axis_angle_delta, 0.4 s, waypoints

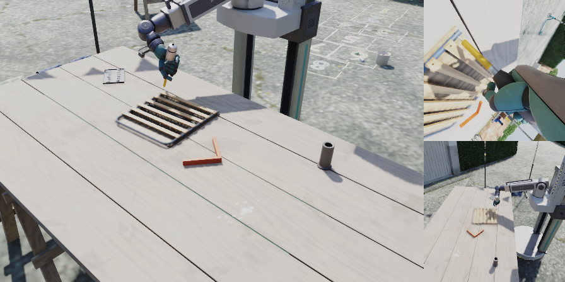R 571 38 125, 64 67 -38, -76 49 -42, 0, tips 36 65 102, 19 31 73, 5 29 74, -8 25 71, -21 27 71. Base. Camera 1573 1208 853, -61 -56 -56, -68 73 1

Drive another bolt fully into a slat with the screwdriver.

position: 0.0 0.0 -0.1; rotation: -0.61 0.76 0.23 0.4; thumb: -0.3 0.4 -0.2; index: 0.1 0.0 -1.1; middle: 0.0 0.1 -0.3; ring: 0.0 0.3 -1.8; little: 0.4 0.0 -2.2
